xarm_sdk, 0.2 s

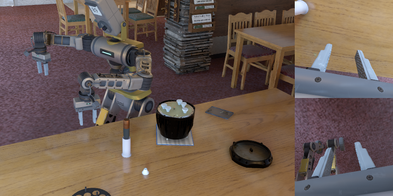R 370 -271 242, -1 0 -100, 8 -100 0, 46. L 536 321 211, -4 -7 -100, 89 -45 0, 50. Base. Camera 1393 1399 991, -69 -58 -44, -65 76 2
right.set_servo_cartesian([370.5, -270.8, 241.5, -179.8, 0.3, 4.8])
right.set_gripper_position(352)
left.set_servo_cartesian([535.9, 321.3, 211.4, -180.0, 4.7, 63.2])
left.set_gripper_position(383)
base.move(0.0, 0.0, 0.0)

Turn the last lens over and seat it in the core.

right.set_servo_cartesian([370.3, -270.7, 242.2, -179.8, 0.2, 4.8])
left.set_servo_cartesian([528.3, 368.2, 195.0, -179.5, 4.5, 71.9])
